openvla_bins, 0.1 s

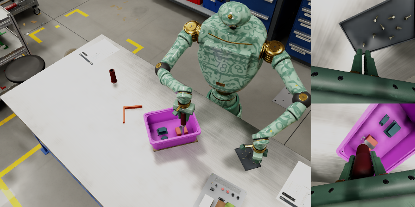R 159 81 1633, 6 64 76, -92 -27 29, 35. L 572 321 1625, 17 67 73, 35 -73 59, 7. Base. Camera 1521, -6 -64 -76

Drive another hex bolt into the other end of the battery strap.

128 128 129 128 128 128 52 128 128 128 128 128 128 19 128 128 128
